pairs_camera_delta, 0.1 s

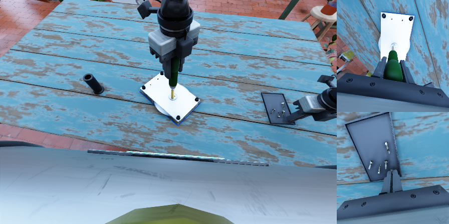R 481 24 482, 0 44 90, 100 5 -2, 3. L 15 -124 371, 2 44 90, 79 -56 26, 34. Base. Head 4 64. Camera 1228, 0 -44 -90

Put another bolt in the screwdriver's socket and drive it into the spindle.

R: position x=-8 y=-17 z=-28 rotation rx=+0.0 ry=+2.7 rz=+11.4 grip=-3 | L: position x=-1 y=-18 z=-30 rotation rx=-0.5 ry=+6.4 rz=+4.9 grip=-34 | base forward=+0 left=+0 turn_left=+0.0
